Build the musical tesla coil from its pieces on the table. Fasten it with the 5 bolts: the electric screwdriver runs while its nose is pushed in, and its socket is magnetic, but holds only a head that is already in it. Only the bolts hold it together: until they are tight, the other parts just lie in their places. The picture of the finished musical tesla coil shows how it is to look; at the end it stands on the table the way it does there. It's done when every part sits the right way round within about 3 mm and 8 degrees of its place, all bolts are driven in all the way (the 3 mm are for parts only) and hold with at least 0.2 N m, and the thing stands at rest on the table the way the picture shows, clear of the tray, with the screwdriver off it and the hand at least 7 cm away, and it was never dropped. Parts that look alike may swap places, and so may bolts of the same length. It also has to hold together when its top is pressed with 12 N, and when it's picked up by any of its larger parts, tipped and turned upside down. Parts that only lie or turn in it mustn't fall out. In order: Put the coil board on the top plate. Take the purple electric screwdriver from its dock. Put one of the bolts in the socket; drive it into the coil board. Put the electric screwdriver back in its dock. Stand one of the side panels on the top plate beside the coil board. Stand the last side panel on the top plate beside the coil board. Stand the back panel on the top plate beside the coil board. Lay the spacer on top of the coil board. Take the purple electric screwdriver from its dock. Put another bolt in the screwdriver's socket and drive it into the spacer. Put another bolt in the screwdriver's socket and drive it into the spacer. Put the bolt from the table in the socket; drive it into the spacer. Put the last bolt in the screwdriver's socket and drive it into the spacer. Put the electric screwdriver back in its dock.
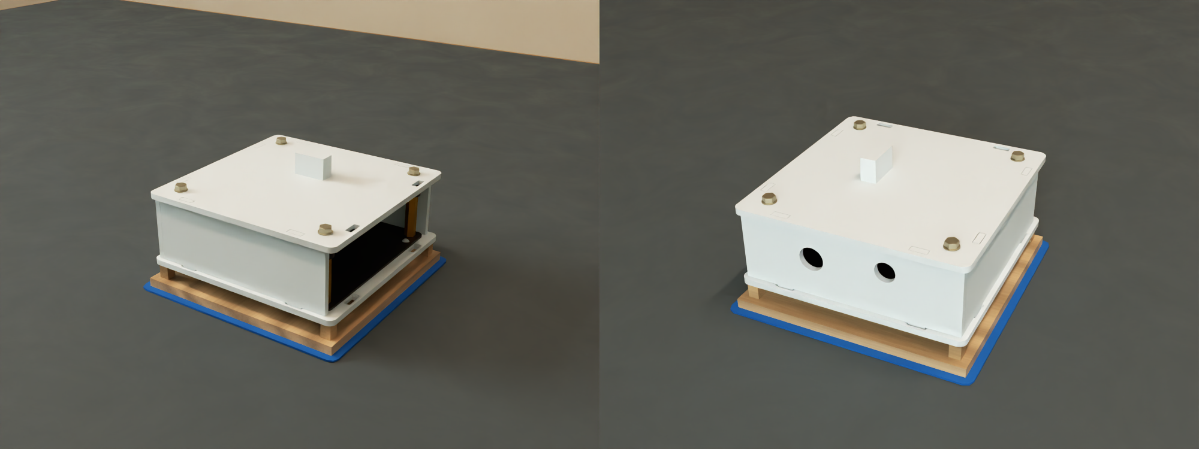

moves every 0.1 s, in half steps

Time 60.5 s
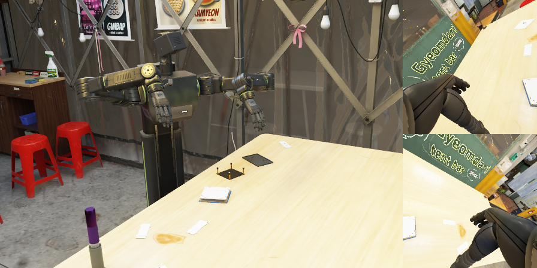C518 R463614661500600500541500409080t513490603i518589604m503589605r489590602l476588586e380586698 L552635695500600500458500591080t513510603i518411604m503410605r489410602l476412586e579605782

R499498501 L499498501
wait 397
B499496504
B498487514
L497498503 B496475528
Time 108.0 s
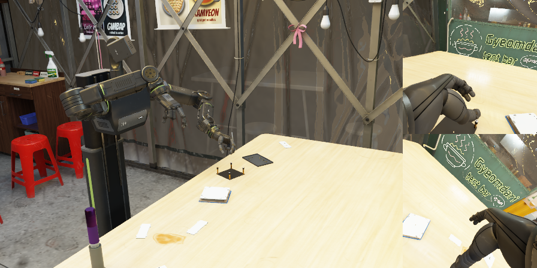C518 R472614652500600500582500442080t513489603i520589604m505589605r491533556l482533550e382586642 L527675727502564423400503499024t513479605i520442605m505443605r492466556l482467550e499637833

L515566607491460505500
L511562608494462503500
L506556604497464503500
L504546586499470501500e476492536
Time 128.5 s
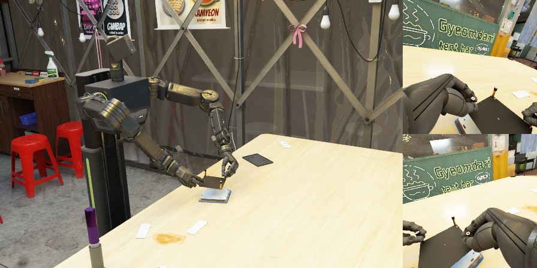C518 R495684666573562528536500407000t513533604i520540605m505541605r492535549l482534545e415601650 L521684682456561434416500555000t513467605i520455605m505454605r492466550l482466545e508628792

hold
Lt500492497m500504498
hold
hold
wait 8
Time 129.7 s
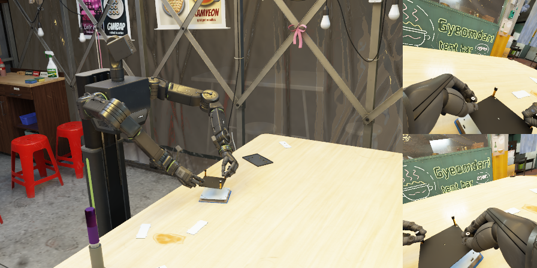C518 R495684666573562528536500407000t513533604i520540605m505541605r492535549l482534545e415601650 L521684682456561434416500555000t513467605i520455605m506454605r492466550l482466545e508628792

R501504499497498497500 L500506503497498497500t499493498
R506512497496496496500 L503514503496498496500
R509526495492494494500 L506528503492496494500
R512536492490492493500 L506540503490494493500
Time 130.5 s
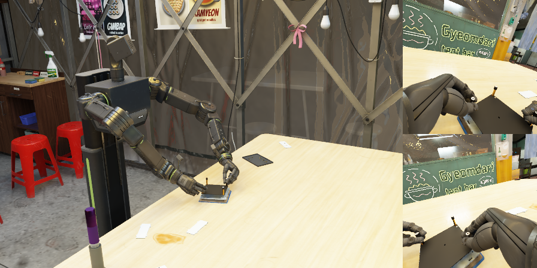C518 R498692665575560527540492409000t513533604i520540605m505541605r492535549l482534545e417610651 L523692682462559429415508552000t513467605i520455605m506454605r492466550l482466545e503643794

R499510501499500499500 L499510501
hold
hold
hold
hold
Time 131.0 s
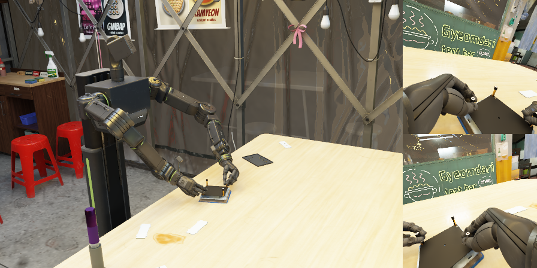C518 R498694665575560527540491409000t513533604i520540605m505541605r492535549l482534545e418611652 L523693682462558428414508551000t513467605i520455605m506454605r492466550l482466545e502644793

hold
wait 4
Ri498496498
hold
hold
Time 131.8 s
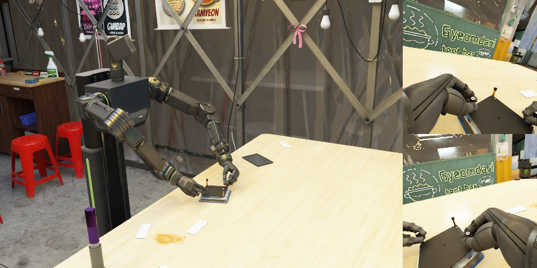C518 R498694665575560527540491409000t513533604i520539604m505541605r492535549l482534545e418611652 L523693682462558428414508551000t513467605i520455605m506454605r492466550l482466545e502644793

hold
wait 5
Ri499497499m500498499
hold
hold
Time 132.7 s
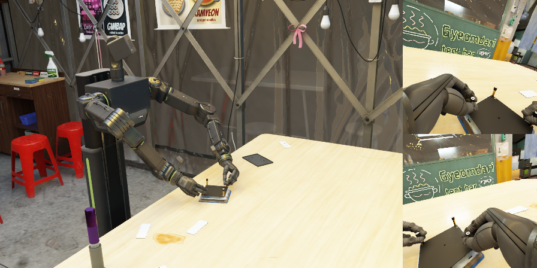C518 R498694665575560527540491409000t513533604i520540605m505541605r492535549l482534545e418611652 L523693682462559428414508551000t513467605i520455605m506454605r492466550l482466545e502644793

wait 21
L499498501499500499500
R497500500499500499500 L497500503499500496500
R496502501497500494500e489522494 L497500503497500494500
R496504501499500493500 L497500503497500494500
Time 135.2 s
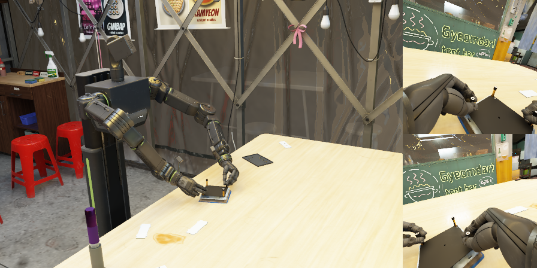C518 R498694665576560527540491409000t513533604i520540605m505541605r492535549l482534545e417612651 L522694682463559428415509551000t513467605i520455605m506454605r492466550l482466545e501645794

R494504500497500491500e482532489 L496500501497500494500
hold
hold
L499496501500500497500
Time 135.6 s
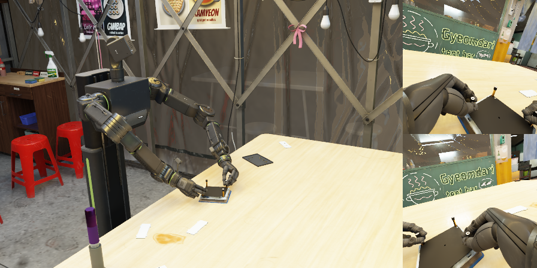C518 R498694665578557526539488409000t513533604i520540605m505541605r492535549l482534545e415616650 L522694682465559427415512551000t513467605i520455605m506454605r492466550l482466545e501648795

hold
hold
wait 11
R499500501 L500500503
hold
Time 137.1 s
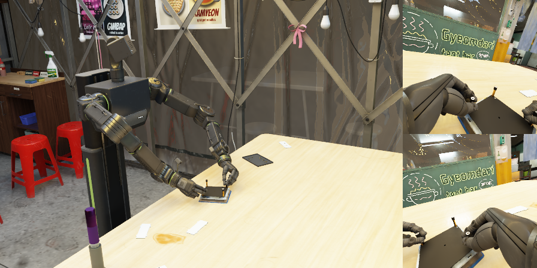C518 R498695665578557526539488409000t513533604i520540605m505541605r492535549l482534545e415616650 L522694682465559427415513551000t513467605i520455605m506454605r492466550l482466545e501648795

R499502501501500499500
hold
R499502501 L499500501
L499502501
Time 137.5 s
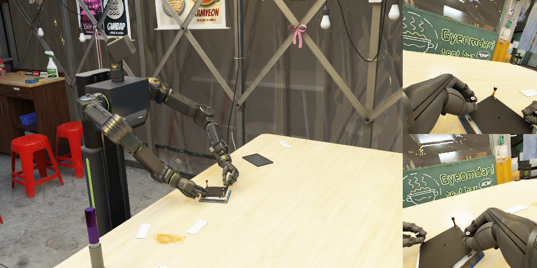C518 R498695665578557526539489409000t513533604i520540605m505541605r492535549l482534545e415617650 L522694682465559427415513551000t513467605i520455605m506454605r492466550l482466545e501648795

R497502503
R496502501 L499502501
L499502501
R497502500 L499502501
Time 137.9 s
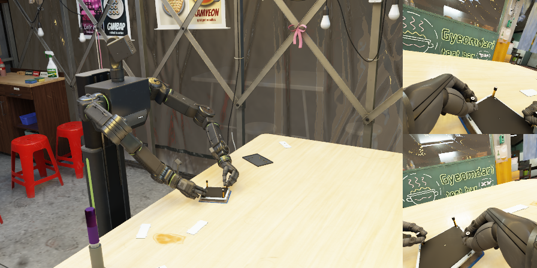C518 R498696665578557526539489409000t513533604i520540605m505541605r492535549l482534545e415617650 L522695682465559427415513551000t513467605i520455605m506454605r492466550l482466545e500648794

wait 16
Rt500503499i499498499m500499499 Lt500496498m499502499
Rt500501500i500499500m500499500 Lt500499500i500501500m500501500
Rt500499500i500501500m500501500 Lt500501500i500499500m500499500
Rt500498500i500502500m500502500 Lt500502500i500498500m500498500
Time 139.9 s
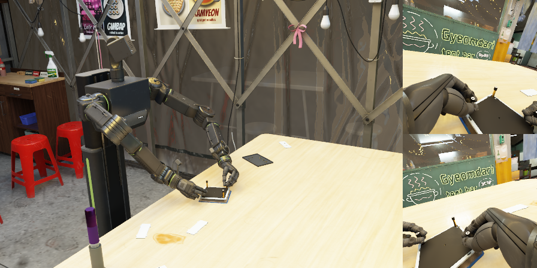C518 R498696665578557527539489409000t513532604i520541605m505542605r492535549l482534545e415617650 L522695682465559427415513551001t513468605i520455605m506453606r492466550l482466545e500648794

Rt500498500i500502500m500503500 Lt500502500i500497500m500497500
Rt500497500i500503500m500503500 Lt500502500i500497500m500497500
Rt500493500i500511500m500510500r500499502l500499502 Lt500507500i500492500m500493500r500500502l500500501
Rt500488500i501515501m500514500r500499504l500499503 Lt499510499i500490500m500491499r500501504l500501503
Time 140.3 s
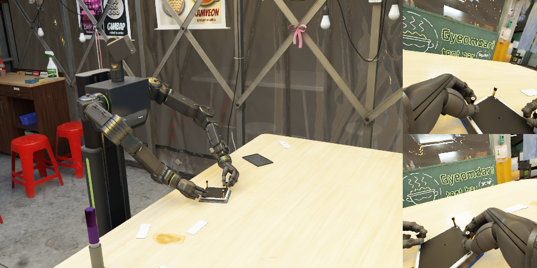C518 R497696665578557527539489409008t512527604i520547605m505548605r492535550l482534546e415617650 L523695682465559427415513551011t513472605i520449605m506448605r492466551l482466546e500648794

Rt500491500i500513500r500499505l500499504 Lt499508500m500492500r500501504l500501504
Rt500496500 Lm500496500r500500503
R499498501r500500502l500500502 Lt500502500r500500502
Ri500501500r500500501 Ll500500501
Rr500500501
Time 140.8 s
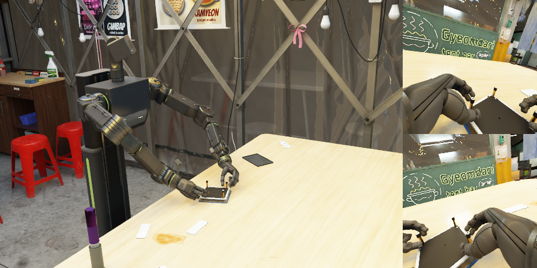C518 R497696665578557527539489409024t512521604i520558605m505558605r492534555l482533550e415617650 L522695682465559427415513551024t513479604i520443605m506443605r492466555l482467550e500648794

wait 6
L499498501
R494496500 L501494504
R492490497 L503490509
R485478495 L504478513
R480466494 L505466517
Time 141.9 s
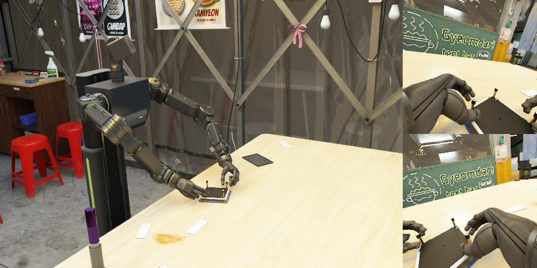C518 R497695665578557527539489409024t512521604i520558605m505558605r492534555l482533550e414616650 L523694683465559427415513551024t513479604i520442605m506443605r492466555l482467550e501647795

R478454494 L508454520
R479450495 L508450520
R483454497 L505456517
R487466498 L502466511
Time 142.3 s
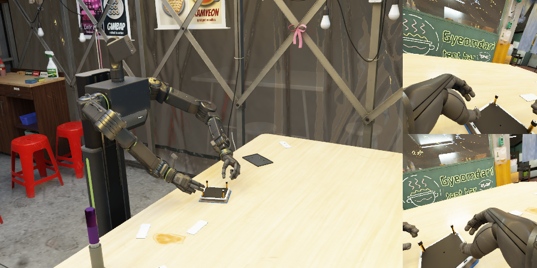C518 R493688664578557526539489409024t512521604i520558605m505558605r492534555l482533550e410610647 L524687686465559427415513551024t513479604i520442605m506443605r492466555l482467550e504643799

R493478498 L501478507
hold
hold
hold
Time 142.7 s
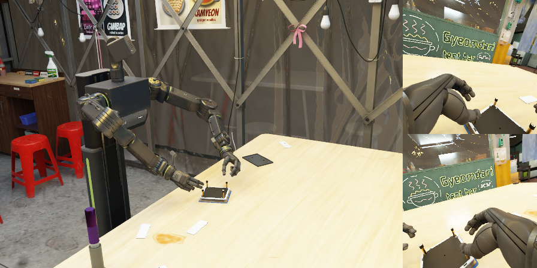C518 R493685663578557527539489409024t512521604i520558605m505558605r492534555l482533550e409608646 L525684686465559427415513551024t513479604i520442605m506443605r492466555l482467550e505641800

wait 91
L499496501
L499488501
L497478503
L497472503
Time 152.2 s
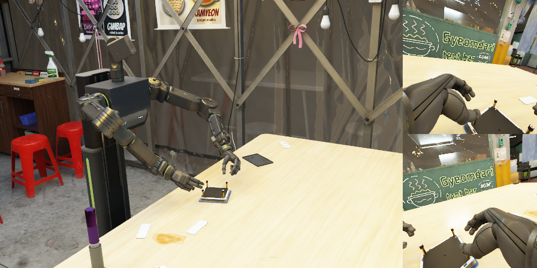C518 R493685663578557527539489409024t512521604i520558605m505558605r492534555l482533550e409608646 L525682686465559427415513551024t513479604i520442605m506443605r492466555l482467550e505640800

L497472503
hold
hold
hold
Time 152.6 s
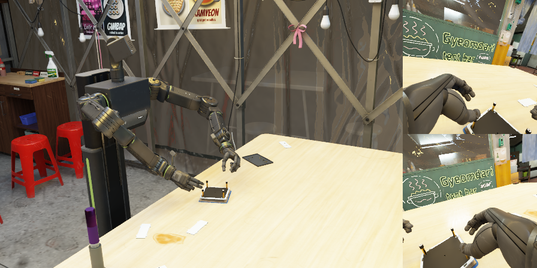C518 R493685663578557527539489409024t512521604i520558605m505558605r492534555l482533550e409608646 L525680687465559427415513551024t513479604i520442605m506443605r492466555l482467550e506638801

hold
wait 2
B500499500
B503494500
L497498500 B509484500
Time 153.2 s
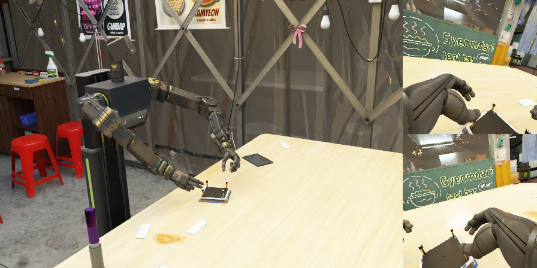C518 R493685662578557526539488409024t512521604i520558605m505558605r492534555l482533550e409608645 L525679686465559427415513551024t513479604i520442605m506443605r492466555l482467550e506638800

B515474500
R496504493 B519464500
B523456500
B527449501
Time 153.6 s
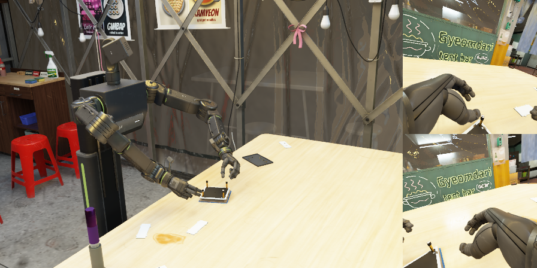C518 R490685643578557527539489409024t512521604i520558605m505558605r492534555l482533550e407609629 L522680666465559427415513551024t513479604i520442605m506443605r492466555l482467550e504637783

B530445501
B531442500
B532442500
B531444500
